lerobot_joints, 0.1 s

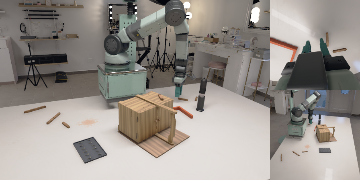R joints -43 57 37 120 -75 31 -82, 116 350 57, 0 0 -100, -64 76 0, 34. Camera 1160 -374 549, -87 35 -35, 37 93 2
{"j1.pos": -42.7, "j2.pos": 57.2, "j3.pos": 36.7, "j4.pos": 120.3, "j5.pos": -75.0, "j6.pos": 31.1, "j7.pos": -82.3, "grip.pos": 36}

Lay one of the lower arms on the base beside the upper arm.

{"j1.pos": -43.1, "j2.pos": 57.7, "j3.pos": 35.9, "j4.pos": 120.1, "j5.pos": -76.2, "j6.pos": 30.5, "j7.pos": -81.3, "grip.pos": 36}
